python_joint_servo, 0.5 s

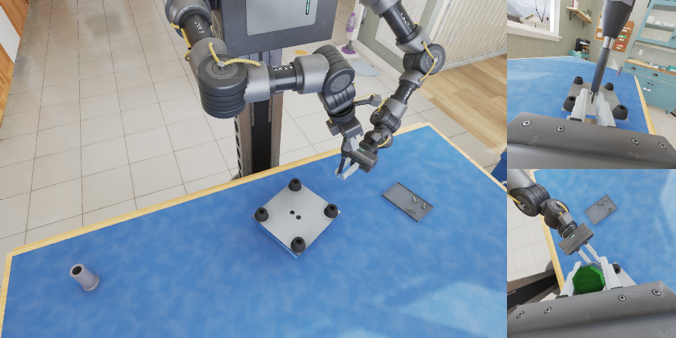R joints 81 3 -90 97 -66 -11 92, 449 102 303, 1 42 -91, 100 -4 0, 32. L joints 32 41 -95 87 26 25 -135, 447 103 158, 43 -90 -6, -90 -43 0, 16. Torso joints 900. Base. Camera 981 -349 929, -63 18 -75, 31 95 -2
right.servo_j([1.408, 0.057, -1.570, 1.695, -1.147, -0.186, 1.601])
right.gripper.move(0.032)
left.servo_j([0.553, 0.722, -1.655, 1.523, 0.459, 0.442, -2.355])
left.gripper.move(0.016)
torso.move(0.900)
base.move(0.000, 0.000, 0.000)

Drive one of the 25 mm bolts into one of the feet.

right.servo_j([1.416, 0.070, -1.564, 1.701, -1.149, -0.184, 1.596])
right.gripper.move(0.000)
left.servo_j([0.582, 0.805, -1.674, 1.576, 0.412, 0.416, -2.349])
left.gripper.move(0.017)
